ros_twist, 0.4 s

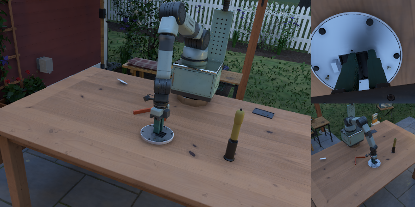R 481 -45 30, 0 0 -100, -99 15 0, 19. Camera 1514 310 696, -84 -31 -44, -38 92 8

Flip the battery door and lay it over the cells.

twist: {linear: {x: -0.005, y: -0.006, z: 0.045}, angular: {x: 0.01, y: 0.01, z: -0.03}}
gripper: {position: 0.059}
